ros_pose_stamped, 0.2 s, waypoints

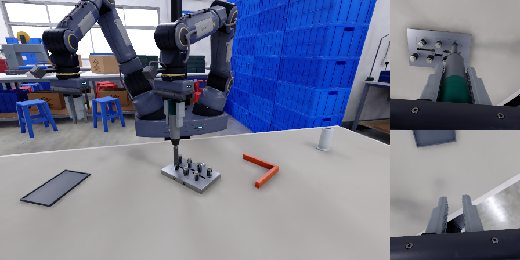R 332 -400 174, 0 -1 -100, -50 -87 1, 20. L 492 -94 181, 1 -1 -100, -78 -62 0, 31. Base. Camera 1046 -164 369, -91 22 -36, 23 97 0
right_pose: {position: {x: 0.3317, y: -0.3996, z: 0.1738}, orientation: {x: 0.966, y: -0.259, z: -0.001, w: 0.003}}
right_gripper: {position: 0.0196}
left_pose: {position: {x: 0.4916, y: -0.0937, z: 0.1811}, orientation: {x: 0.901, y: -0.433, z: 0.004, w: 0.001}}
left_gripper: {position: 0.0306}
base: {forward: 0.0000, left: 0.0000, turn_left: 0.000}

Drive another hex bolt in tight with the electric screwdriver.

right_pose: {position: {x: 0.3319, y: -0.3995, z: 0.1738}, orientation: {x: 0.965, y: -0.261, z: -0.004, w: 0.002}}
left_pose: {position: {x: 0.4915, y: -0.0936, z: 0.1749}, orientation: {x: 0.901, y: -0.434, z: 0.001, w: 0.003}}
left_gripper: {position: 0.0000}
base: {forward: 0.0002, left: -0.0008, turn_left: 0.000}
